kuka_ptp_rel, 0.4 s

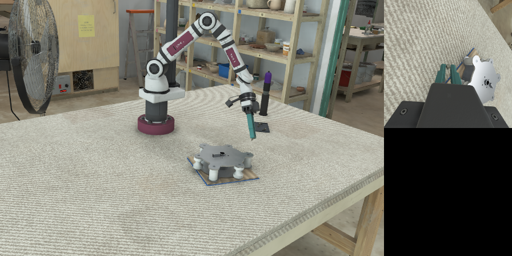R joints -38 39 110 -82 39 63, 435 173 843, 54 -25 -80, 31 -83 47, 11. Camera 1332 -920 1419, -70 60 -37, 63 77 6

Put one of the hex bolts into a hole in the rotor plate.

PTP_REL {A1 5.00, A2 -2.09, A3 6.75, A4 -15.65, A5 -0.26, A6 27.55}
GRIP(6.7)
